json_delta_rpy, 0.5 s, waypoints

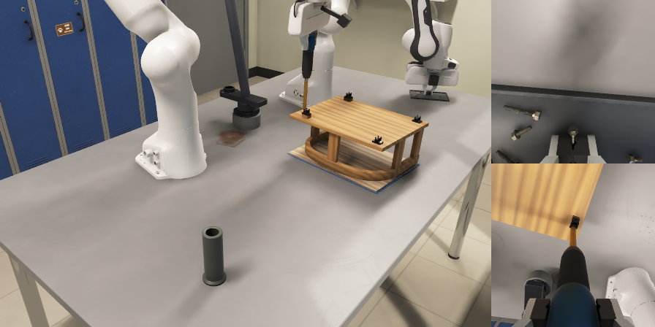R 289 -78 344, 1 0 -100, 19 -98 0, 34. L 376 717 16, 0 0 -100, 85 53 0, 2. Camera 939 -1093 620, -58 67 -47, 76 65 0

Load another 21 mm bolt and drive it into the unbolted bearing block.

{"right": {"position": {"x": -0.1, "y": 0.5, "z": 1.5}, "rotation": {"roll": 0.0, "pitch": -0.3, "yaw": -0.1}, "grip": 0.00}, "left": {"rotation": {"roll": 0.0, "pitch": 0.1, "yaw": 0.0}, "grip": 0.00}}
